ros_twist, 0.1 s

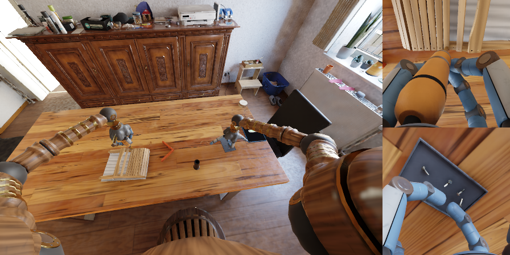R 642 -398 35, 0 0 -100, -100 4 0, 9, tips 0 -15 163, 146 0 158, 0 14 163, -146 0 158. L 678 364 169, 1 0 -100, -64 77 -1, 6, tips 0 18 175, 9 -11 171, -6 -8 173, -8 6 172. Base. Camera 111 -12 989, 61 -9 -79, -14 -99 0

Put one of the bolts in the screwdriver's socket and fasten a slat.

right_twist: {linear: {x: 0.000, y: 0.000, z: 0.000}, angular: {x: 0.00, y: 0.00, z: 0.00}}
right_gripper: {position: 0.009}
right_thumb: {thumb_x: 0.000, thumb_y: 0.000, thumb_z: 0.000}
right_index: {index_x: 0.000, index_y: 0.000, index_z: 0.000}
right_middle: {middle_x: 0.000, middle_y: 0.000, middle_z: 0.000}
right_ring: {ring_x: 0.000, ring_y: 0.000, ring_z: 0.000}
left_twist: {linear: {x: 0.000, y: 0.000, z: 0.000}, angular: {x: 0.00, y: 0.00, z: 0.00}}
left_gripper: {position: 0.000}
left_thumb: {thumb_x: 0.000, thumb_y: 0.000, thumb_z: 0.000}
left_index: {index_x: 0.000, index_y: 0.000, index_z: 0.000}
left_middle: {middle_x: 0.000, middle_y: 0.000, middle_z: 0.000}
left_ring: {ring_x: 0.000, ring_y: 0.000, ring_z: 0.000}
cmd_vel: {linear: {x: 0.000, y: 0.000}, angular: {z: 0.00}}
